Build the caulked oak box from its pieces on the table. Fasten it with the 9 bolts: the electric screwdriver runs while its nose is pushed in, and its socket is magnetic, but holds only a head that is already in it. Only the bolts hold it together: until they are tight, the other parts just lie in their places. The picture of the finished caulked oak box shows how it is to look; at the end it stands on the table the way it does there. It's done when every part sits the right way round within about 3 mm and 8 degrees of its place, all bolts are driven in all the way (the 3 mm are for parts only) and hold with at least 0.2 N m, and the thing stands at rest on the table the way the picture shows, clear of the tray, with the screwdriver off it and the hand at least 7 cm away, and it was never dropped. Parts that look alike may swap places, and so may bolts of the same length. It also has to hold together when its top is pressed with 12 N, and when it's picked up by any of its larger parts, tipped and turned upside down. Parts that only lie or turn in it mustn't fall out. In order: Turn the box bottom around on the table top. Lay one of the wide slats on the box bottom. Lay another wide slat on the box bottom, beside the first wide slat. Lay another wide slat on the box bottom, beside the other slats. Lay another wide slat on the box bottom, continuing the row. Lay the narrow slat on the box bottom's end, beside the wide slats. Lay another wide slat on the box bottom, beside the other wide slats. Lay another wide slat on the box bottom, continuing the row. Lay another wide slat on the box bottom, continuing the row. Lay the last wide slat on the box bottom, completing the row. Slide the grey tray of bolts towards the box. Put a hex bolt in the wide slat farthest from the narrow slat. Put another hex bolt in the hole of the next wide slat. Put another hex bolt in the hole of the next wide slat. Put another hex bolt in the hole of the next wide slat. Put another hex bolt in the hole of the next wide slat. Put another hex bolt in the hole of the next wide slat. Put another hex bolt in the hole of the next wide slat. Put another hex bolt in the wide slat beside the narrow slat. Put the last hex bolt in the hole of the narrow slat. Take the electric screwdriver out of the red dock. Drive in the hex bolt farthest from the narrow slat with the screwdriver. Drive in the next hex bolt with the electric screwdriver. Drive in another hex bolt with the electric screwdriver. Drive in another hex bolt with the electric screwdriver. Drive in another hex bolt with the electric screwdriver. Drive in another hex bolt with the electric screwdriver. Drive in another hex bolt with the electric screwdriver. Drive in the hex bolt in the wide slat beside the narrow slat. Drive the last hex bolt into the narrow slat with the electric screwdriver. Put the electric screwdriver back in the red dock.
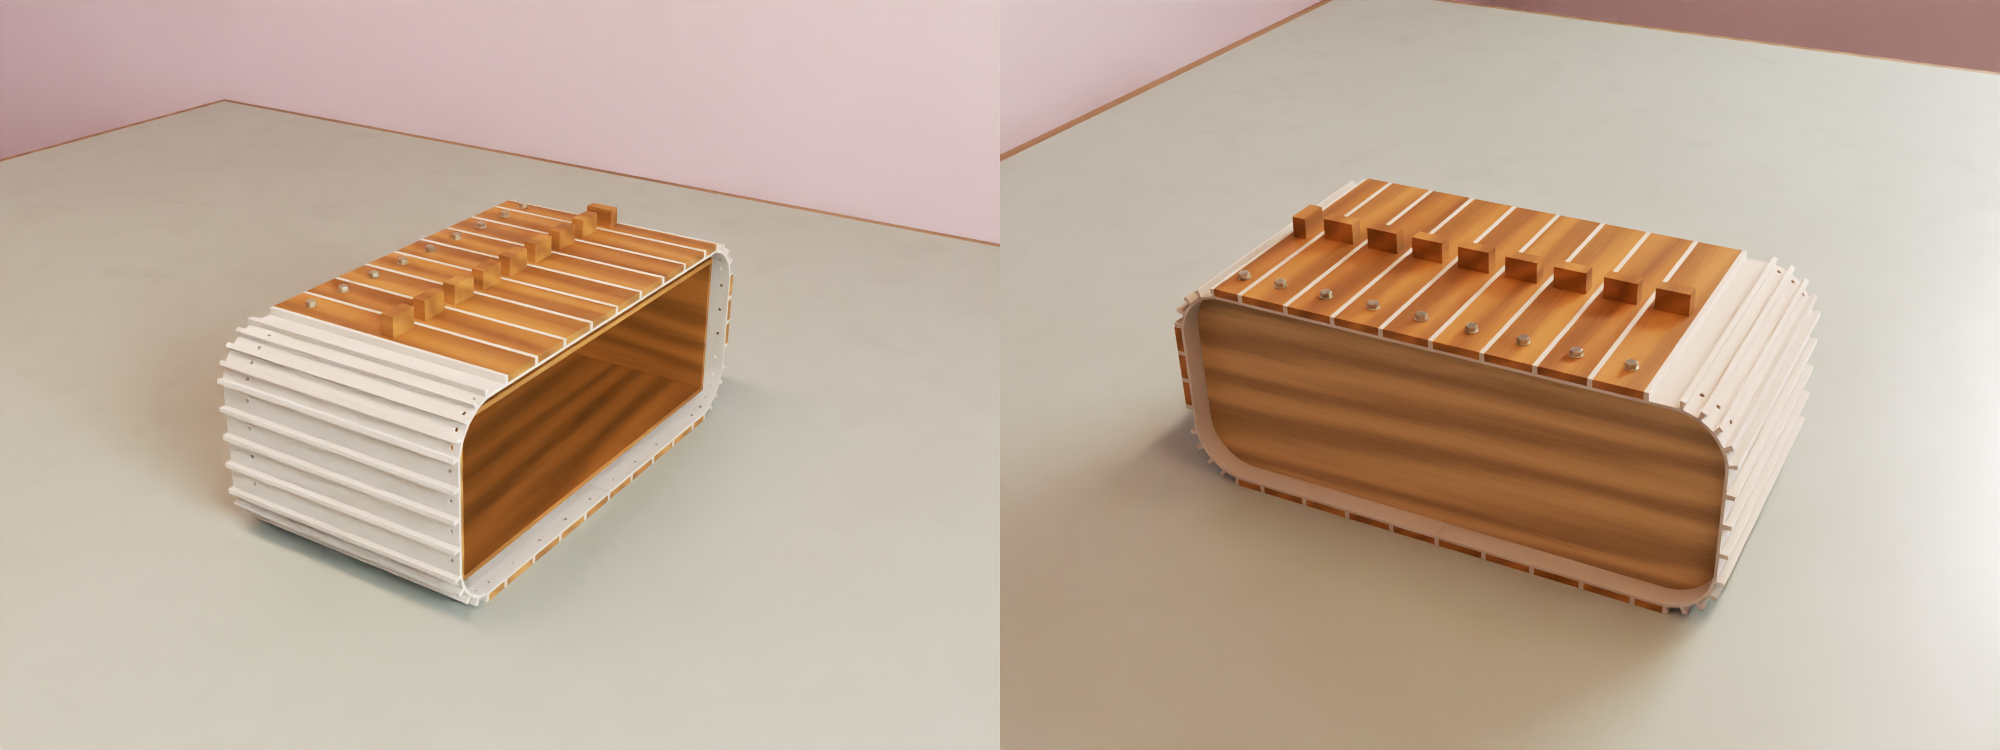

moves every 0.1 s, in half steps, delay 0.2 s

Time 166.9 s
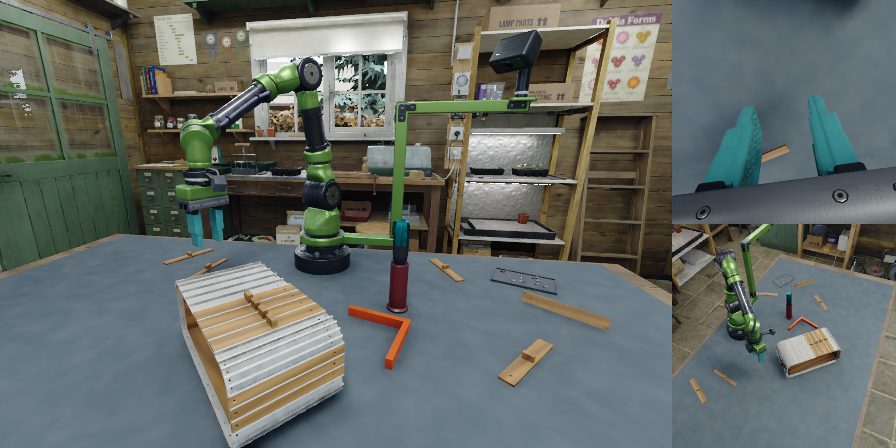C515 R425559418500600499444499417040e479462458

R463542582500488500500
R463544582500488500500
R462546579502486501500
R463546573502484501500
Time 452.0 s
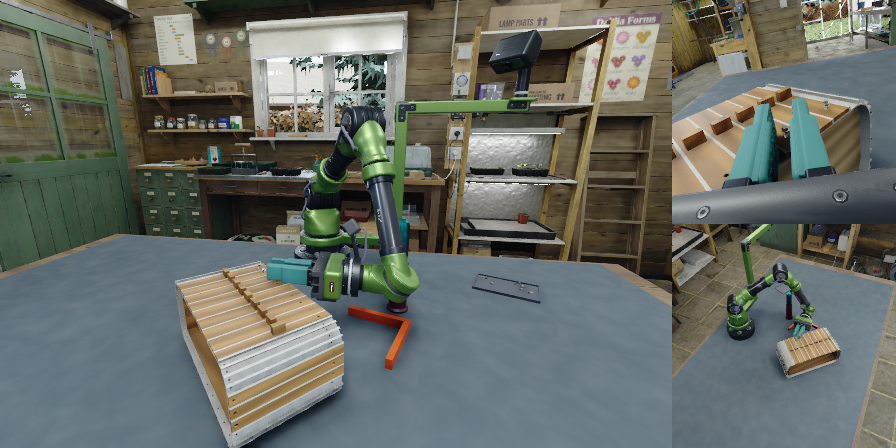C515 R469557375401495511511500599013e513494408

hold
hold
hold
hold
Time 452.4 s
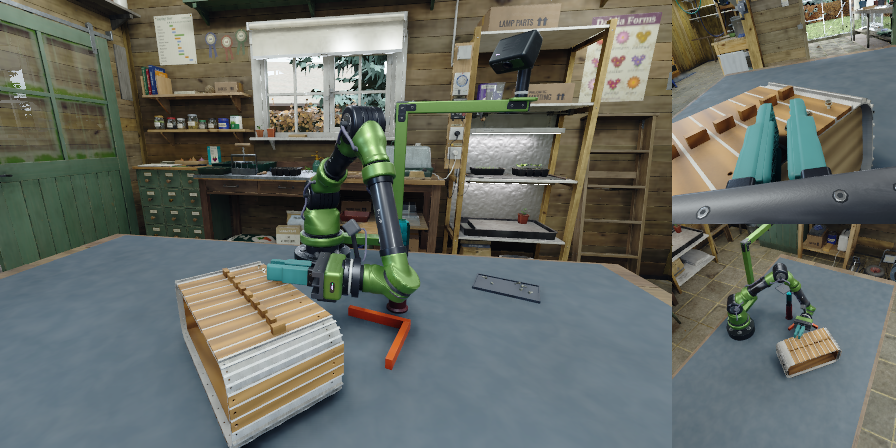C515 R469557375401495511511501599012e513494408

hold
hold
hold
hold
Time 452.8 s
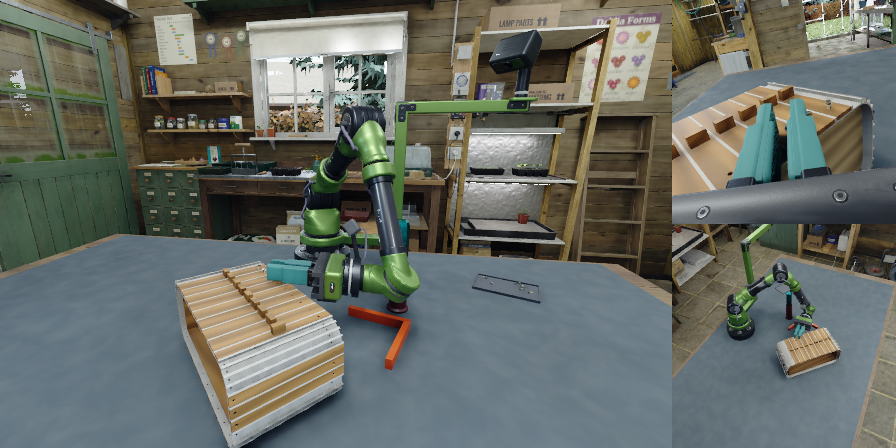C515 R469557375401495511511501599012e513494408

hold
hold
hold
hold
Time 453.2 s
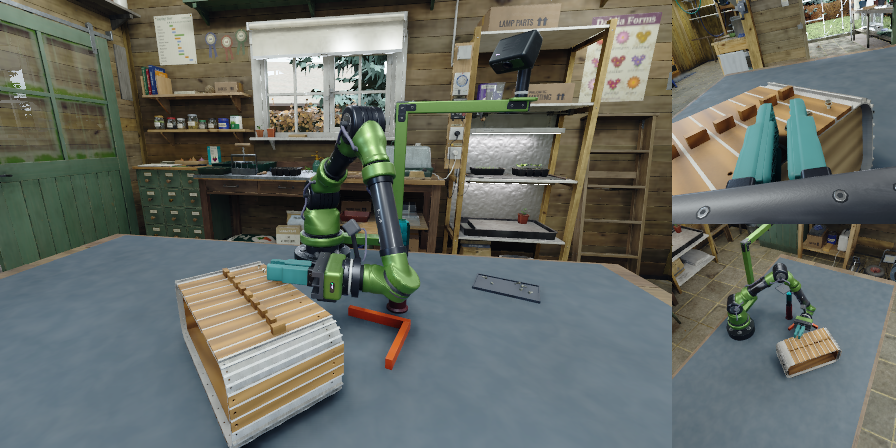C515 R469557375401495511511501599012e513494408

hold
hold
hold
hold
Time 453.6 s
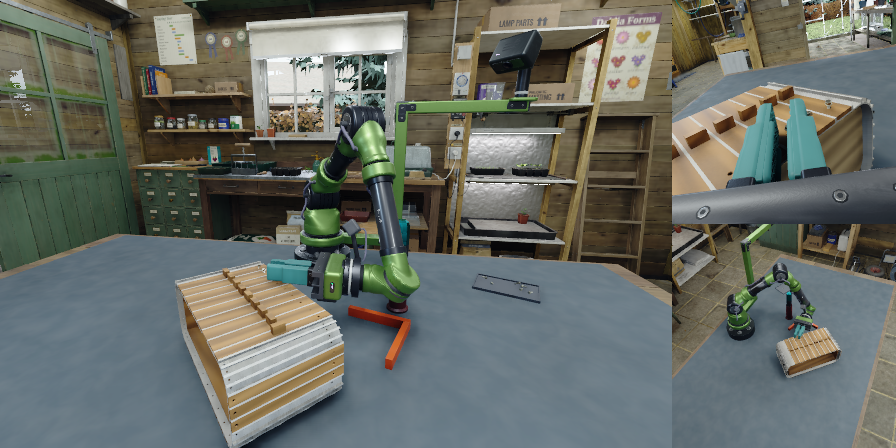C515 R469557375401495511511501599012e513494408

hold
hold
hold
hold
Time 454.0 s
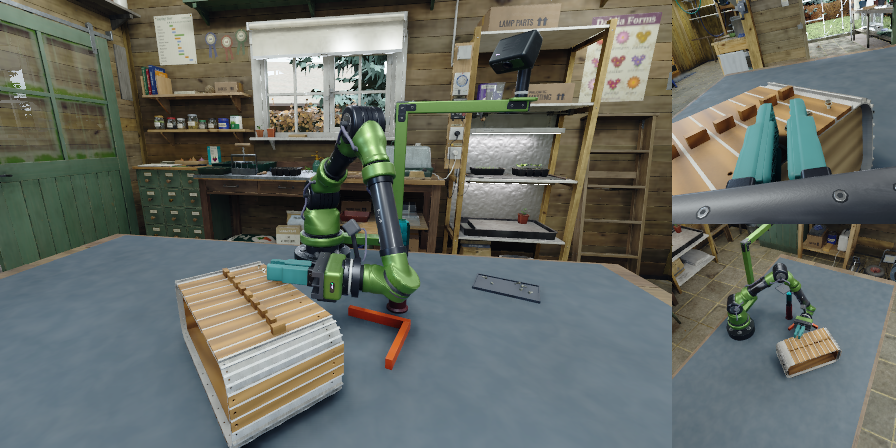C515 R469557375401495511511501599012e513494408

hold
hold
hold
hold
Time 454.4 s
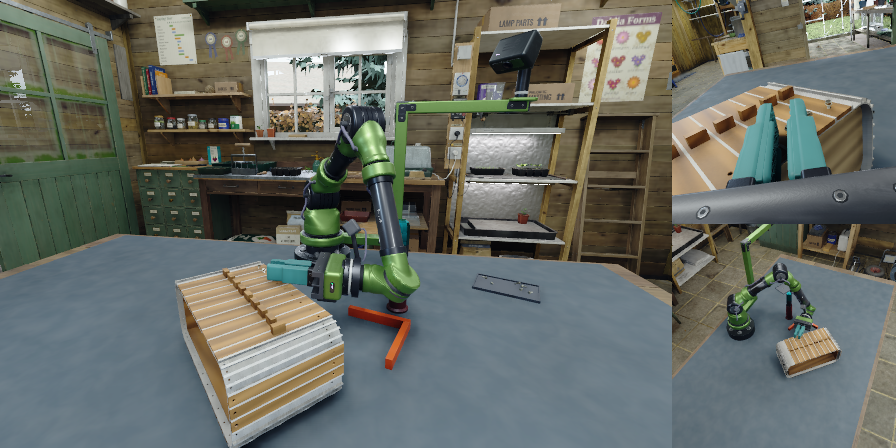C515 R469557375401495511511501599012e513494408

hold
hold
hold
hold
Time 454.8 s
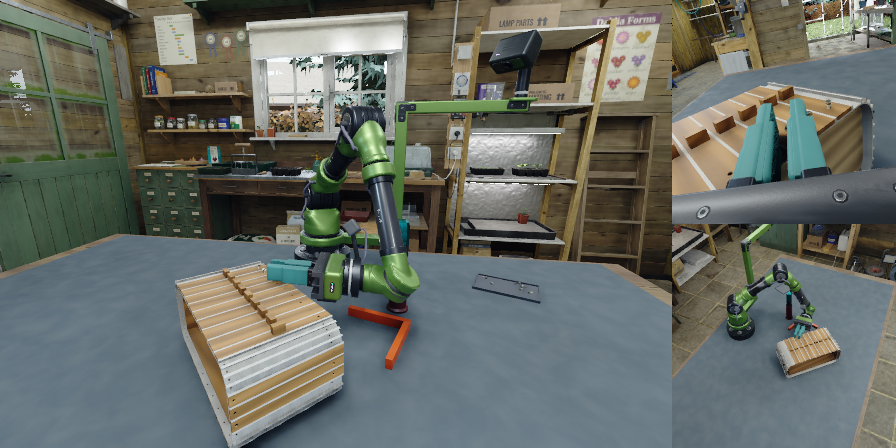C515 R469557375401495511511501599012e513494408

hold
hold
hold
hold
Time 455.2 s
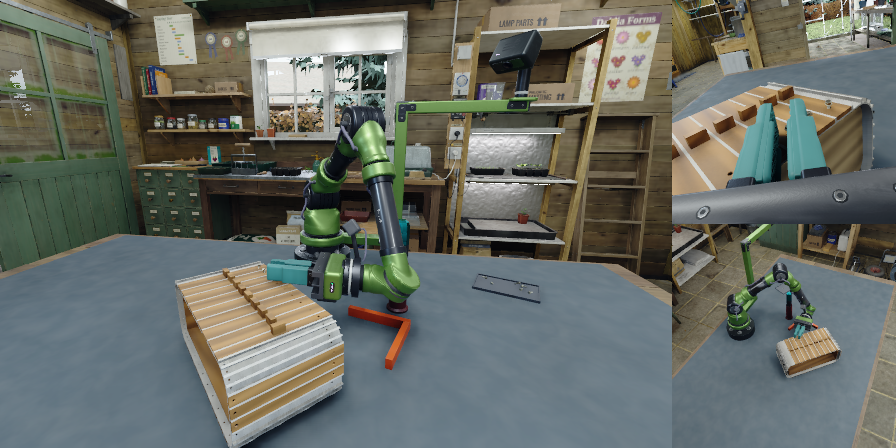C515 R469557375401495511511501599012e513494408

hold
hold
hold
hold
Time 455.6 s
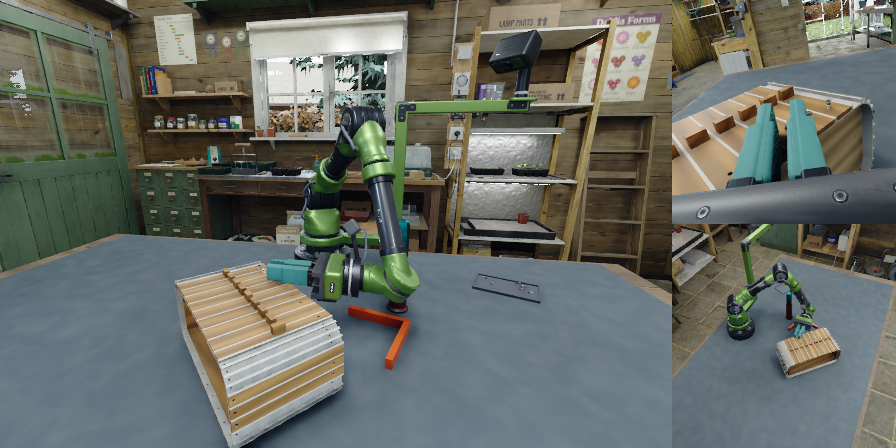C515 R469557375401495511511501599012e513494408

hold
hold
hold
hold
hold
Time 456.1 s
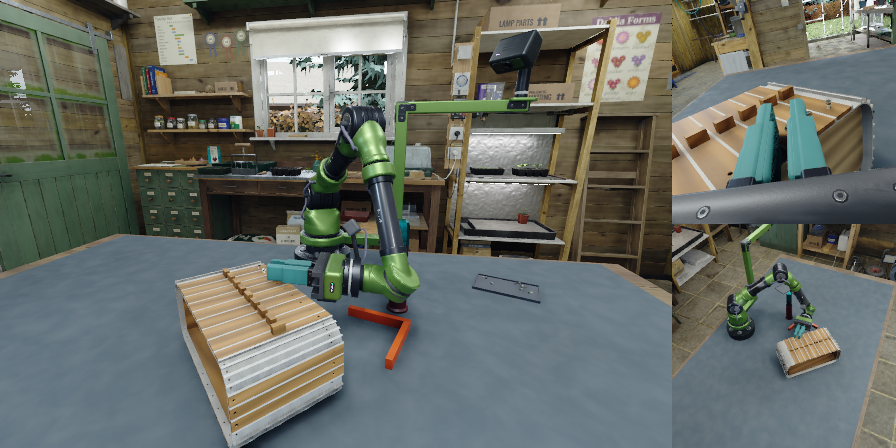C515 R469557375401495511511501599012e513494408

hold
hold
hold
hold
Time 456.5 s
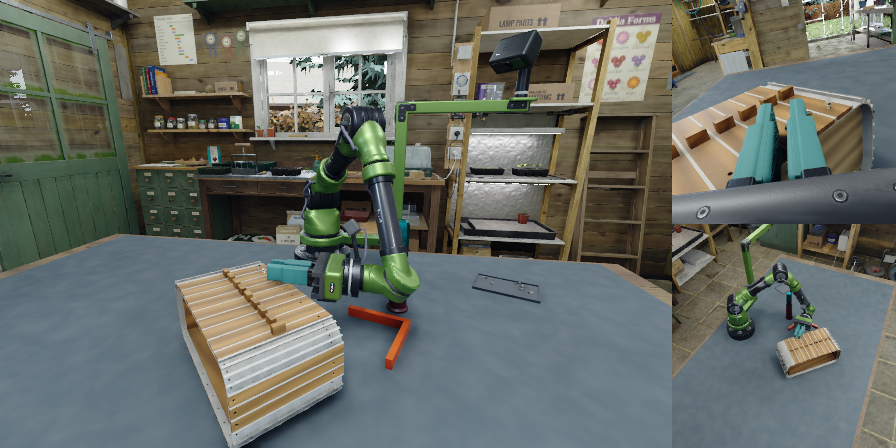C515 R469557375401495511511501599012e513494408

hold
hold
hold
hold
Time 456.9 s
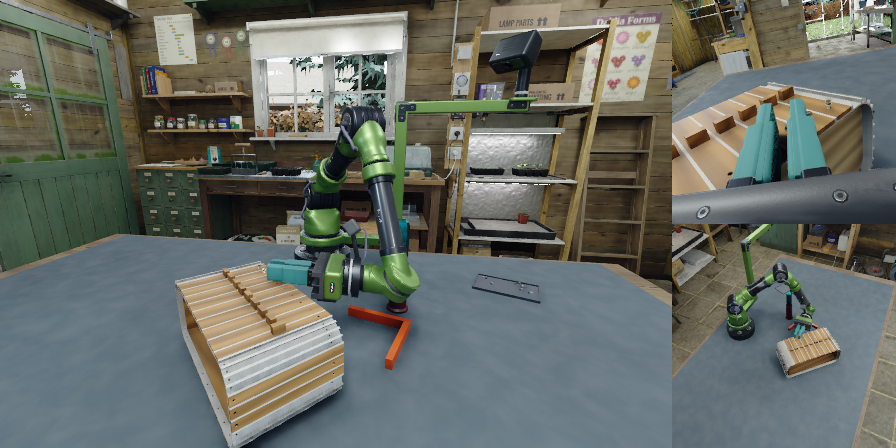C515 R469557375401495511511501599012e513494408

hold
hold
hold
hold
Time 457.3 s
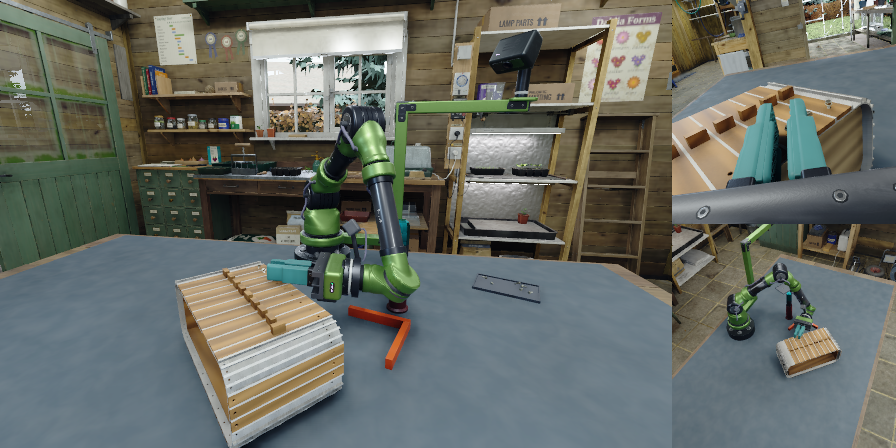C515 R469557375401495511511501599012e513494408

hold
hold
hold
hold
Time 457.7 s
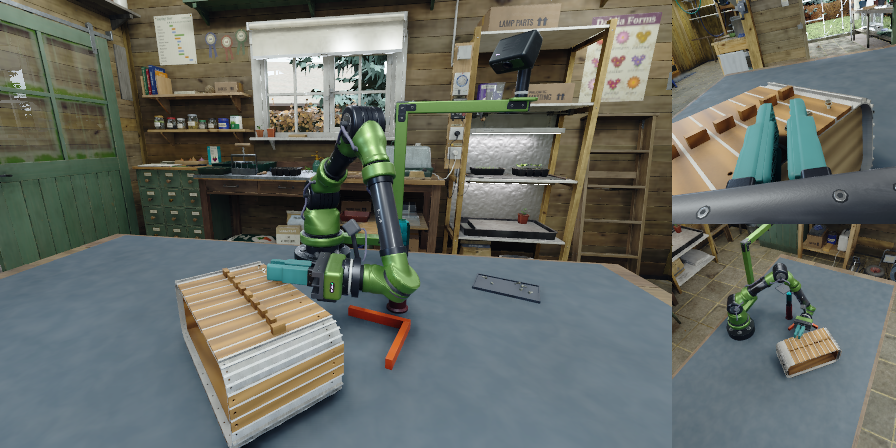C515 R469557375401495511511501599012e513494408

hold
hold
hold
hold
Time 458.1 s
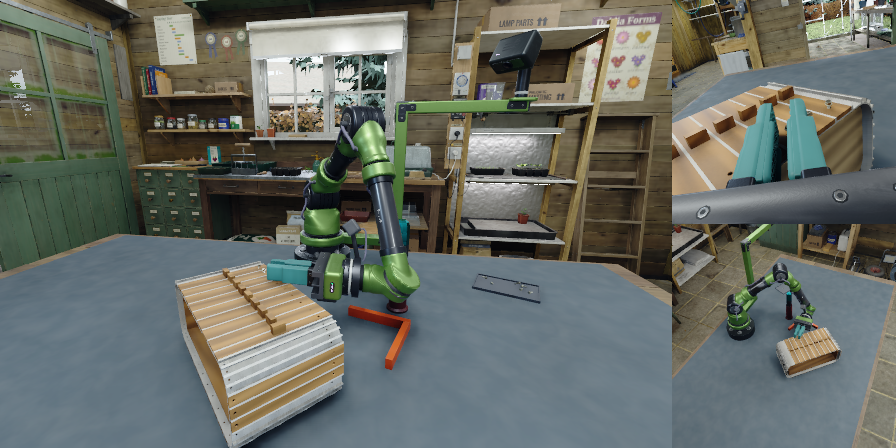C515 R469557375401495511511501599012e513494408

hold
hold
hold
hold
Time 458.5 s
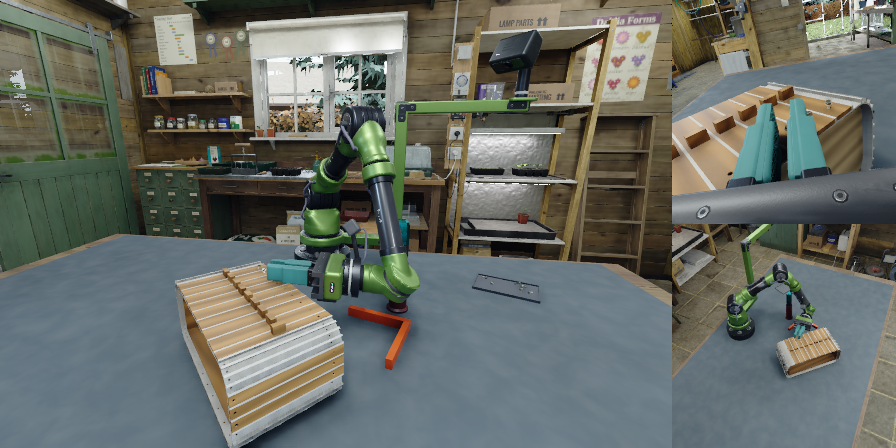C515 R469557375401495511511501599012e513494408

hold
hold
hold
hold
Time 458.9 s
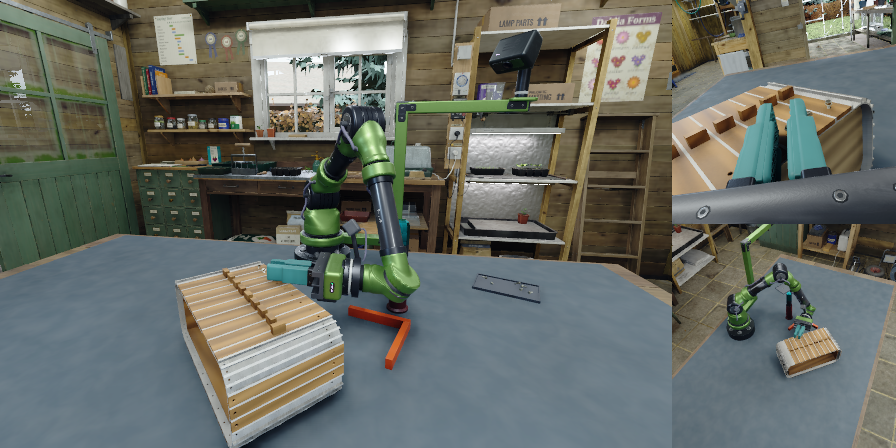C515 R469557375401495511511501599012e513494408

hold
hold
hold
hold
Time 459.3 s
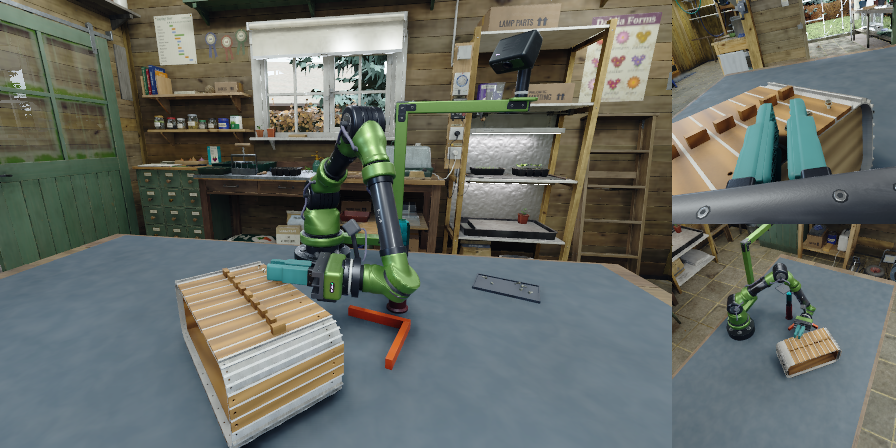C515 R469557375401495511511501599012e513494408

hold
hold
hold
hold
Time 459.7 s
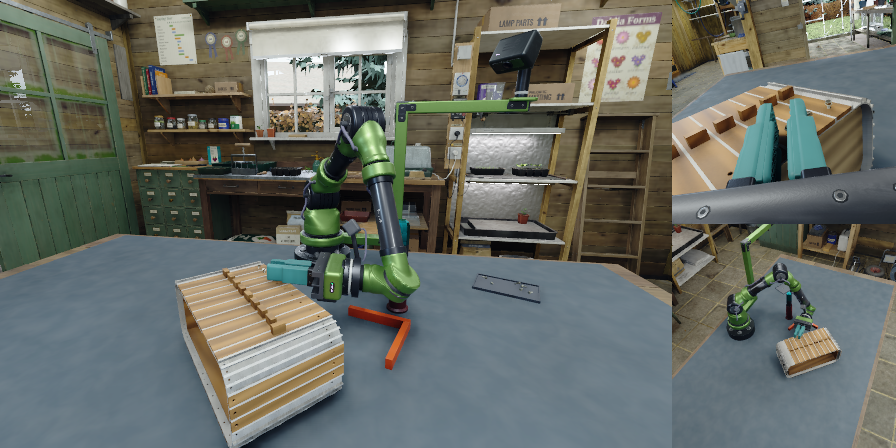C515 R469557375401495511511501599012e513494408

hold
hold
R501498503
R501492503
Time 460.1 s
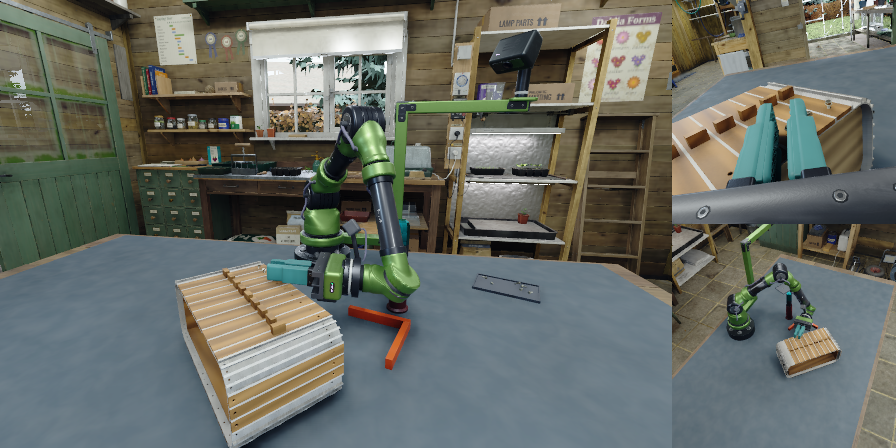C515 R469557375401495511511501599012e513494408

R503484504500500496500
R506476505500500491500
R512464515497498483500
R519456523497498471500
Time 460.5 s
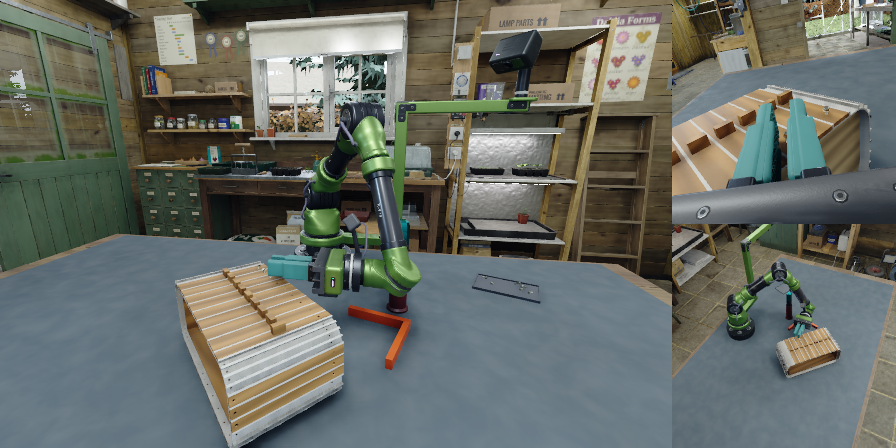C515 R470554376401498511511500599012e512490411

R532450534497498462500
R544448545496496455500
R552448551496494455500
R558450554497494458512
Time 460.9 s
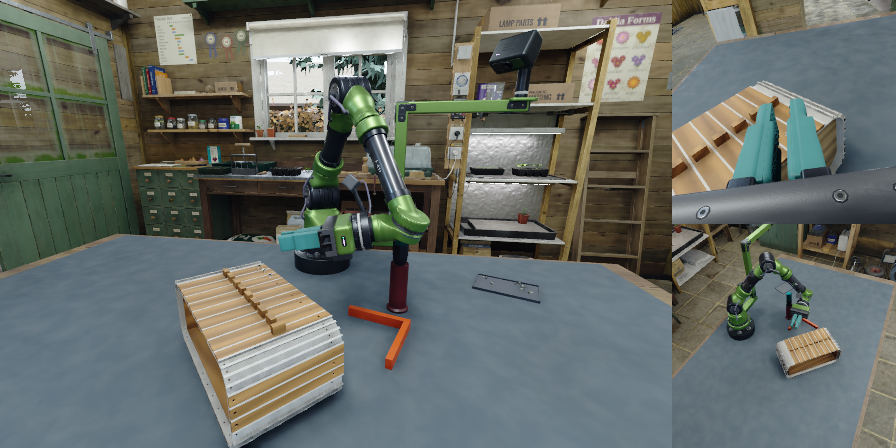C515 R477543384404526508508500600012e505473427

R564456555498494461500
R569462553499494463500
R579470552500492464500
R585478548501490467500
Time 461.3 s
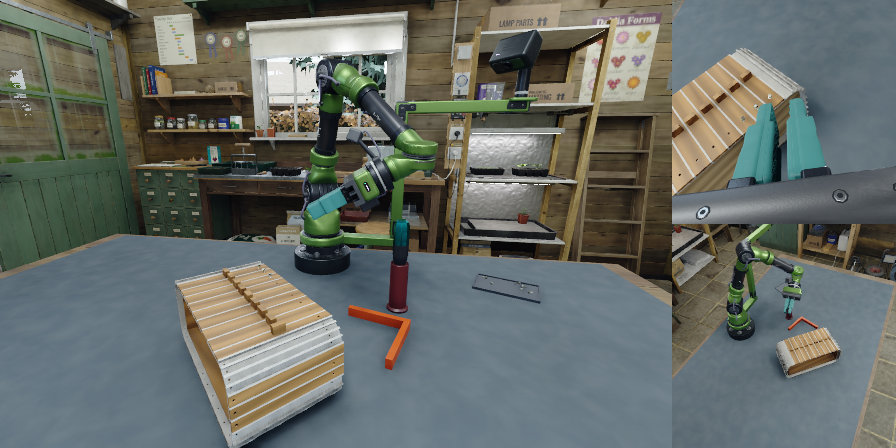C515 R491533396416554502503501600013e499463449

R589488546502490470500
R590498544502490470500
R591508542503488472500
R594516541502486474500
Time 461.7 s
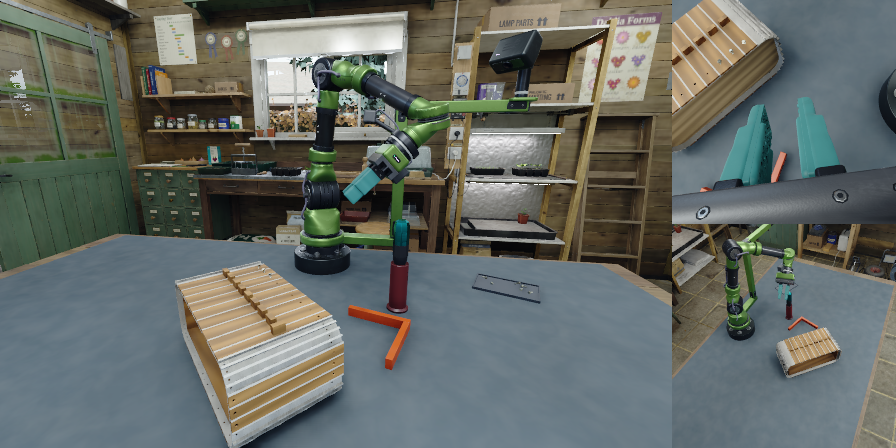C515 R511530407432573496494500600024e497461459

R595524538504486475500
R595530533505486478500
R593538529504486479500
R588544525504484479500
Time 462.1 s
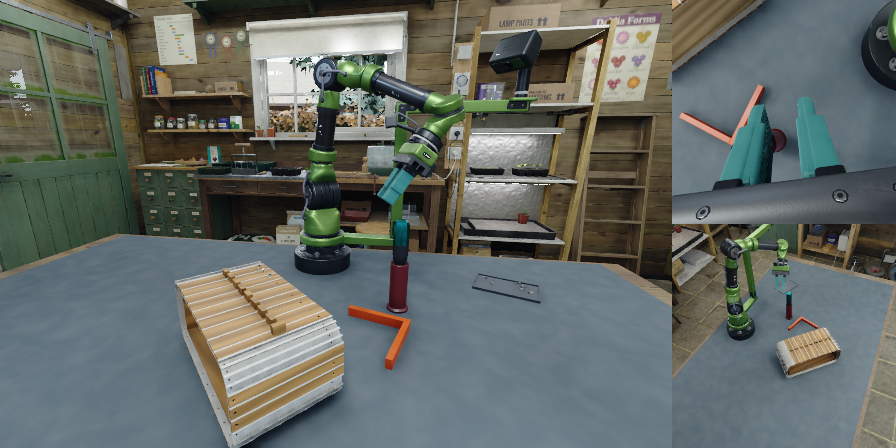C515 R532534415447584491483500599024e499461458

R587548520505484482500
R584550516505484482500
R587552515506482485500
R587556515505482487500
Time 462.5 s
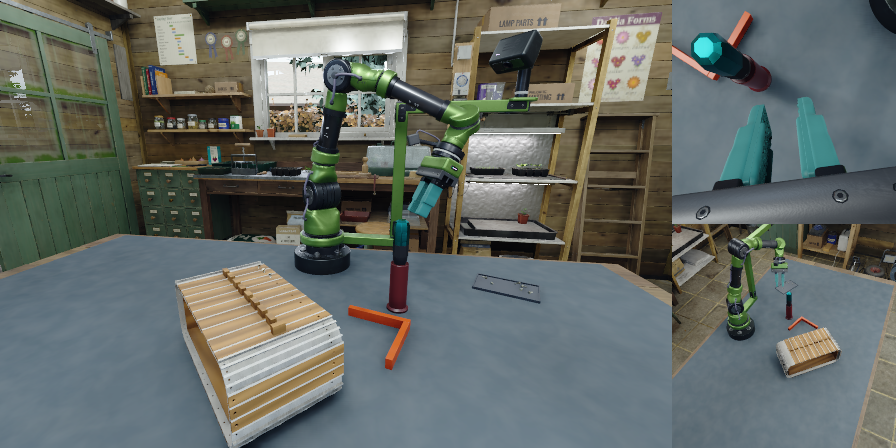C515 R551544420460591488471500596024e506464451

R583560513505480487500
R580562510505480487500e546532454
R579564509505478487500
R579568509505476489500
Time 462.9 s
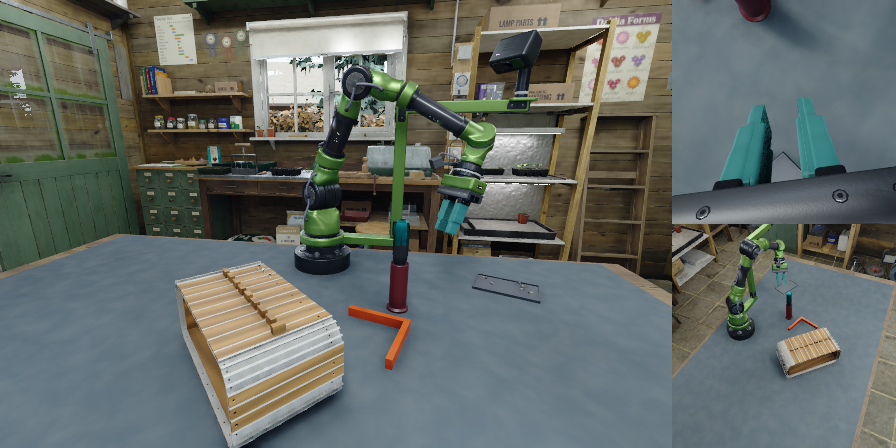C515 R570557424471595486457500590024e517470442

R577570508505474491500
R573568506505472491500e553554458
R570566504505468491500
R562564502505466494500e543556464
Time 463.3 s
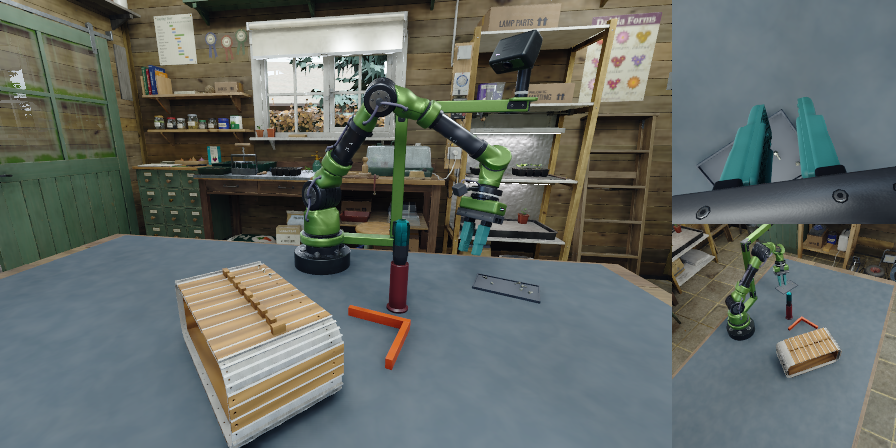C515 R587572426480597486440500580024e529480433

R549556505505470496500e535554466
R537546503502474496500
R522532500501482498500
R512520499501490498500
